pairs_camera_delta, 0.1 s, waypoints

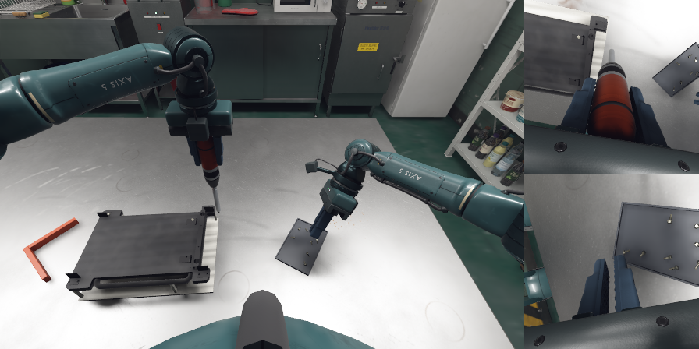R 128 136 605, -44 85 28, 8 -27 96, 8. L -111 -33 523, 0 72 69, 100 -2 2, 34. Base. Head 0 44. Camera 1385, 0 -72 -69

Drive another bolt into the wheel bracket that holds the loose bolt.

R: position x=+28 y=-8 z=+51 rotation rx=+9.9 ry=+37.7 rz=-4.8 grip=+1 | L: position x=-31 y=-20 z=+28 rotation rx=+0.2 ry=+0.0 rz=+0.1 grip=-10 | base forward=+0 left=-1 turn_left=+0.0 | head pan=+0.1 tilt=-0.4
